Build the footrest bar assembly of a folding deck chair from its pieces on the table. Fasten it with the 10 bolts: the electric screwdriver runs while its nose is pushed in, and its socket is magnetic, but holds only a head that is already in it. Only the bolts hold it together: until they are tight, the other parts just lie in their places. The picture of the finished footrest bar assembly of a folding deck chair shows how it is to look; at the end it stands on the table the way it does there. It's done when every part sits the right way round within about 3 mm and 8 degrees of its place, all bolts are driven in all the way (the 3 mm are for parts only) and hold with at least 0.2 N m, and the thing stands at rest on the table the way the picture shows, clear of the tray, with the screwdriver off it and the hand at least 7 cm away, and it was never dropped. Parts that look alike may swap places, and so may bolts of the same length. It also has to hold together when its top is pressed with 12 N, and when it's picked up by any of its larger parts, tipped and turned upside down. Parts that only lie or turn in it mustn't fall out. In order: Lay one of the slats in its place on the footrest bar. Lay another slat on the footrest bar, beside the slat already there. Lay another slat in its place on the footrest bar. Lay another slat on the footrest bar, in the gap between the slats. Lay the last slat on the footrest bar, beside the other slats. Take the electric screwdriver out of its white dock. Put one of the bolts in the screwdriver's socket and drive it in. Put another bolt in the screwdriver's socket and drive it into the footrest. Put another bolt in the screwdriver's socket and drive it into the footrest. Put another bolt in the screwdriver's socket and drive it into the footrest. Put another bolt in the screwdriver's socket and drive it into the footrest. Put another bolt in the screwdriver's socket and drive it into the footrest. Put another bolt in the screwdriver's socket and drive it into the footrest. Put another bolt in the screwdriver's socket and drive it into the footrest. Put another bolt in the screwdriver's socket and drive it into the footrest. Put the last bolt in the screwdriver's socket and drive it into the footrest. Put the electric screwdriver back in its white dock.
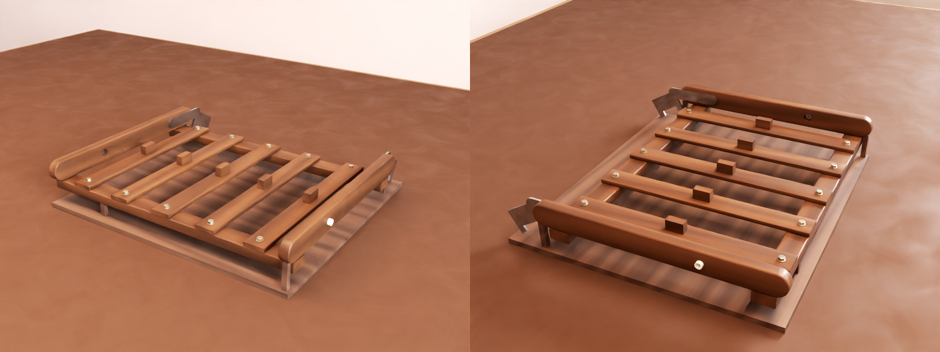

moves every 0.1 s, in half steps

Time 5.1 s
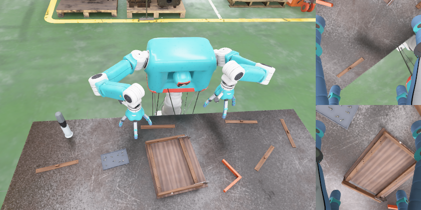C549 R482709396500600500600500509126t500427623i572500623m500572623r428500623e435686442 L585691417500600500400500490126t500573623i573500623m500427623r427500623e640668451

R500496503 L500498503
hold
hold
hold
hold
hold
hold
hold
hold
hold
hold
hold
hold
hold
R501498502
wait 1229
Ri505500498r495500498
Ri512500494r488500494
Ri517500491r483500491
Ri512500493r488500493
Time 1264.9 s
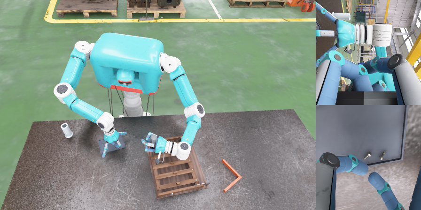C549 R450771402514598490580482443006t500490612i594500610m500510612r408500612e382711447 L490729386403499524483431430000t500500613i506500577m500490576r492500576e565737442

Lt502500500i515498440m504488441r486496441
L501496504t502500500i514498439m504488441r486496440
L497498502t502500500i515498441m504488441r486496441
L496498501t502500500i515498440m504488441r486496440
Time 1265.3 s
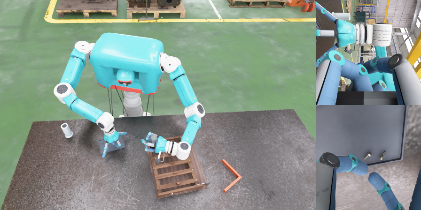C549 R450771402514598490580482443006t500490612i594500610m500510612r408500612e382711447 L490730387403499524483431430000t500500614i506500577m500490576r492500576e565737442

L497498502t502500500i514498439m504488441r486496441
Lt502499499i515498441m504488441r486496440
L502494506t502499499i515498440m504488441r486496441
L503496505t502499499i514498439m504488441r486496440
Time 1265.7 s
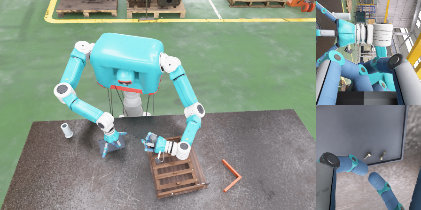C549 R450771402514598490580482443006t500490612i594500610m500510612r408500612e382711447 L490730387403499524483431430000t500499613i506500577m500490576r492500576e565737442

Lt502500500i515498441m504488441r486496441
L504498502t502500500i515498440m504488441r486496440
L503498500t502500500i514498439m504488441r486496441
L500498500t502500500i515498441m504488441r486496440
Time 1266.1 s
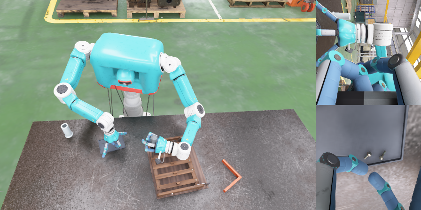C549 R450771402514598490580482443006t500490612i594500610m500510612r408500612e382711447 L490730387403498525484431430000t500500613i506500577m500490576r492500576e565737442

L497498500t502499500i515498440m504488441r486496441
Lt502499500i514498439m504488441r486496440
L498498501t502499500i515498441m504488441r486496441
L497498502t502500500i515498440m504488441r486496440
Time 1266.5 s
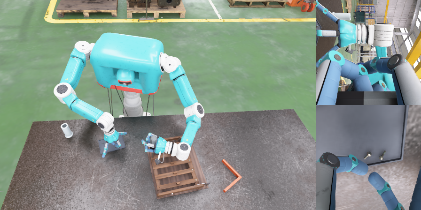C549 R450771402514598490580482443006t500490612i594500610m500510612r408500612e382711447 L490731386403498524483431430000t500499613i506500577m500490576r492500576e565737442

Lt502500500i514498439m504488441r486496441
L501498504t502500500i515498441m504488441r486496440
L502498503t502500500i515498440m504488441r486496441
Lt502500500i514498439m504488441r486496440
L501498502t502500500i515498441m504488441r486496441
